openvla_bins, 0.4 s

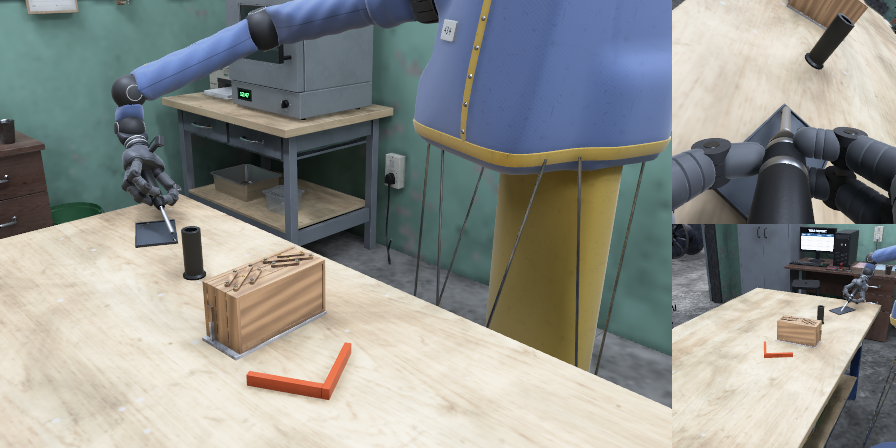R -434 -57 1574, 43 74 -51, -62 -17 -76, 15, tips 0 -24 159, 15 15 158, -15 13 160. Base. Camera 593, 0 -93 -37

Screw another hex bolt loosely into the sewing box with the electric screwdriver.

130 128 129 153 166 95 1 128 128 128 128 128 128 128 128 128 128 128 128
